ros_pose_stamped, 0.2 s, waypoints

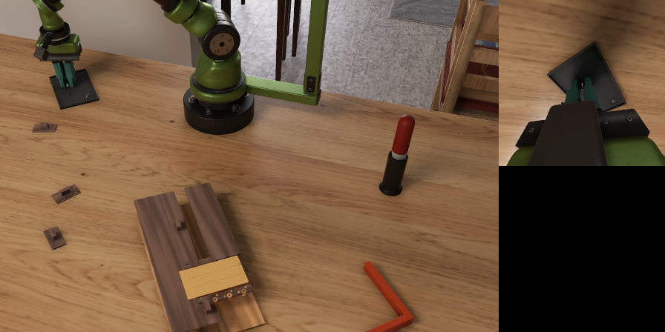R 8 -408 16, 0 0 -100, -33 94 0, 12. Camera 1050 395 856, -70 -21 -68, -29 96 1
pose: {position: {x: 0.0078, y: -0.4082, z: 0.0156}, orientation: {x: -0.167, y: 0.986, z: 0.002, w: 0.002}}
gripper: {position: 0.0122}

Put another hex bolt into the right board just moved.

pose: {position: {x: 0.0078, y: -0.4082, z: 0.0186}, orientation: {x: -0.167, y: 0.986, z: 0.002, w: 0.002}}
